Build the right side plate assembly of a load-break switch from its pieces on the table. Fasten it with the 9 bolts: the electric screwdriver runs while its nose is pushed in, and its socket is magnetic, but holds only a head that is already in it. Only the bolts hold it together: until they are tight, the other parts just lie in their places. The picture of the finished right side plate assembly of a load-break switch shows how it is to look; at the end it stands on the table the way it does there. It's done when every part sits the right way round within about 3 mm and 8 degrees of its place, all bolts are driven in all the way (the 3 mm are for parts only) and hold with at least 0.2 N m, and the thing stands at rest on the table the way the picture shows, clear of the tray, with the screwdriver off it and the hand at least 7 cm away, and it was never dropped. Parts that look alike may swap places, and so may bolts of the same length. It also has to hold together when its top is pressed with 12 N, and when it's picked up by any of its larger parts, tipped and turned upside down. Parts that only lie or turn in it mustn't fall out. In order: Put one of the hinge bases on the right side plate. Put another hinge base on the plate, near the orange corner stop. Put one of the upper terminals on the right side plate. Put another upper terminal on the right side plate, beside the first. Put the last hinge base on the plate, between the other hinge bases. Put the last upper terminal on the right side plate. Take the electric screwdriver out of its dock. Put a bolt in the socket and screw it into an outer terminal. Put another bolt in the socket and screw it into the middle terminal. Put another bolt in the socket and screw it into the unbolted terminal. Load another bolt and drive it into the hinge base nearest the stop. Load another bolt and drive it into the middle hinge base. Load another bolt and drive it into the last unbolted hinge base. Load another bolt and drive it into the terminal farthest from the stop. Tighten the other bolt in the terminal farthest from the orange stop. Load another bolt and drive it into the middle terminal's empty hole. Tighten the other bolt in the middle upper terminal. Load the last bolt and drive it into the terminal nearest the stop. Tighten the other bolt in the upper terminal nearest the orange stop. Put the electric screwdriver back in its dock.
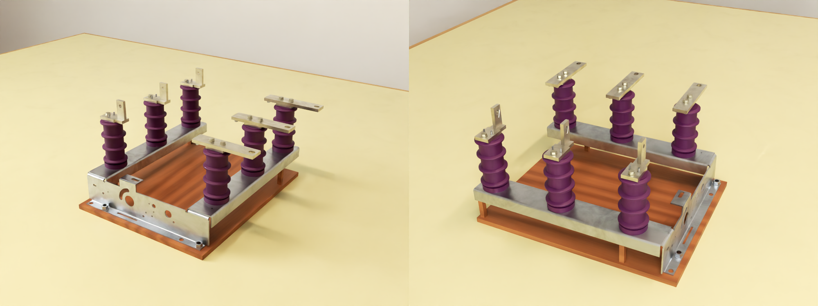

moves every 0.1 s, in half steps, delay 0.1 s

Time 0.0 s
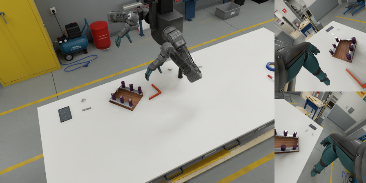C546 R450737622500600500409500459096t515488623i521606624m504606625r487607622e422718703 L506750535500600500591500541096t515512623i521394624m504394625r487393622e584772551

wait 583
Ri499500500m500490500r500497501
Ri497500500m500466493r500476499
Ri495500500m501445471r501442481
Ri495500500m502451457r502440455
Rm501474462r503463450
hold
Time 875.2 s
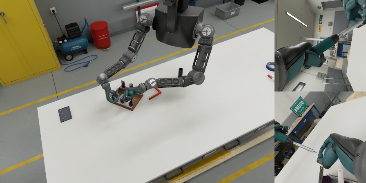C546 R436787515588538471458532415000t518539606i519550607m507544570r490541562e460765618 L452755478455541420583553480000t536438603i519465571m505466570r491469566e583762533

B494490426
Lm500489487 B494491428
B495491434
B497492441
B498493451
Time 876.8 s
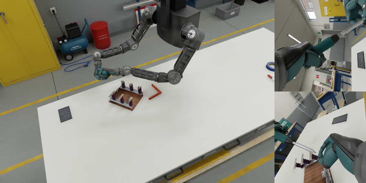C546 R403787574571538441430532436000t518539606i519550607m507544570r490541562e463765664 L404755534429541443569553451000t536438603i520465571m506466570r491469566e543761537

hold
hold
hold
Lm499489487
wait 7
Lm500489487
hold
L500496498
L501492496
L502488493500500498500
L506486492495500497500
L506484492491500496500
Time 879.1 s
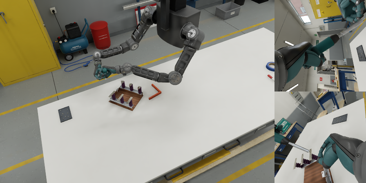C546 R403787574571538441430533436000t518539606i519550607m507544570r490541562e463765664 L406750532431534436572538442000t536438603i520465571m506466570r491469566e544756529

L508492508470504487500
L508490508470506487500
L510492506470506489500m500489487
L510496508471508491500
L510502506473508490500
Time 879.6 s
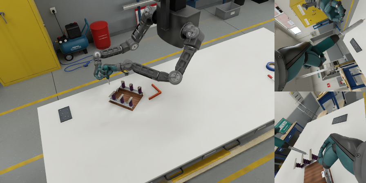C546 R403787574571538441430532436000t518539606i519550607m507544570r490541562e463765664 L409747535431520430572510432000t536438603i520465571m506466570r491469566e543750521

L507508504480506493500
L504520501486504493500m499489487
L502528501
L500530502
L500524502500500498500
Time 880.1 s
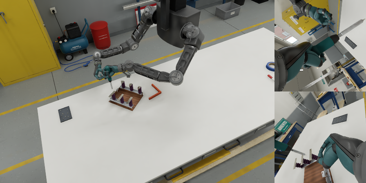C546 R403787574571538441430532436000t518539606i519550607m507544570r490541562e463765664 L411751536429511431569493428000t536438603i520465571m505466570r491469566e545747518

L500514500
L500506500i501490486
L498500500502500500500
L498498500
hold
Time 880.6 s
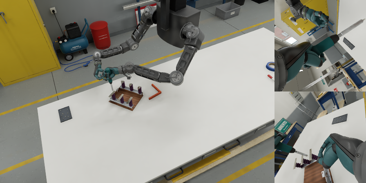C546 R403787574571538441430533436000t518539606i519550607m507544570r490541562e463765664 L411755536429511431569493428000t536438603i519465571m505466570r491469566e545749520

Lm500489487
hold
hold
hold
hold
hold
hold
Lm501489487
hold
hold
hold
hold
hold
Lm500489487
Li502491486
hold
hold
hold
Lm499489487
hold
hold
hold
hold
hold
hold
hold
Lm500489487
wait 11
Lm501489487
hold
hold
hold
hold
Lm500489487
hold
hold
hold
hold
Lm499489487
hold
Li501490486
hold
hold
hold
hold
hold
hold
Lm500489487r500490486
hold
hold
hold
Lr499490487
hold
hold
hold
hold
hold
Lm501489487
hold
Li502491486
hold
hold
L500502500m500489487
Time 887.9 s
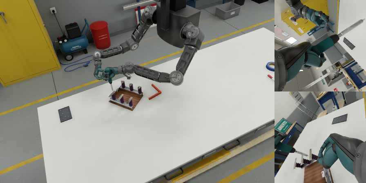C546 R403787574571538441430533436000t518539606i519550607m507544570r490541562e463765664 L411755536429511431569493428000t536438603i520465571m506466570r491470565e545749520

L502506500
L504510499
L504510499
L502510500
L500508500m499489487
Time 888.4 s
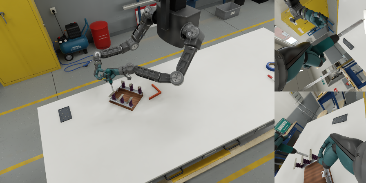C546 R403787574571538441430533436000t518539606i519550607m507544570r490541562e463765664 L412757536429511431569493428000t536438603i520465571m506466570r491470565e546750520

L498504500
hold
L498500499r499490488
hold
hold
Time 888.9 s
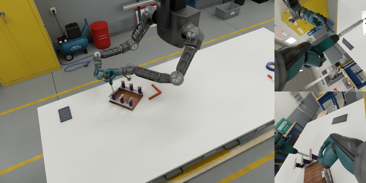C546 R403787574571538441430532436000t518539606i519550607m507544570r490541562e463765664 L411758535429511431569493428000t536438603i520465571m505466570r491469566e546751521

L500498502
hold
L502500501
L502500500m500489487
L501498496
L499498496
L496500499
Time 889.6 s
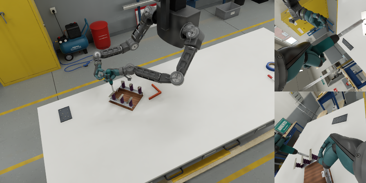C546 R403787574571538441430533436000t518539606i519550607m507544570r490541562e463765664 L412758536429511431569493428000t536438603i520465571m505466570r491469566e547751520

L495500503
L497498505
hold
L501500498
L503500495
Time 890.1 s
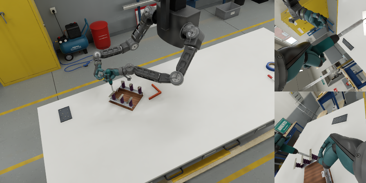C546 R403787574571538441430532436000t518539606i519550607m507544570r490541562e463765664 L411758536429511431569493428000t536438603i520465571m505466570r491469566e546751521

L505500495
hold
L499500502
L495498505
L495496505
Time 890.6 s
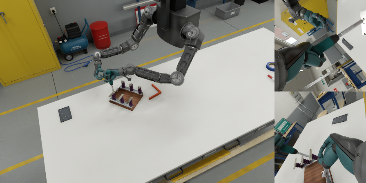C546 R403787574571538441430533436000t518539606i519550607m507544570r490541562e463765664 L412758535429511431569493428000t536438603i520465571m505466570r491469566e547751520

L496498499
Lm501489487
L501500496
L503498497
hold
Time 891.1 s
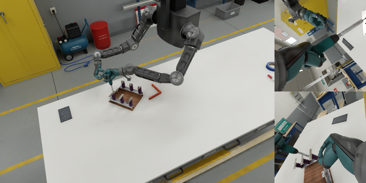C546 R403787574571538441430532436000t518539606i519550607m507544570r490541562e463765664 L411758535429511431569493428000t536438603i520465571m506466570r491469566e546751521

L500500502i501490487m500489487
hold
hold
hold
hold
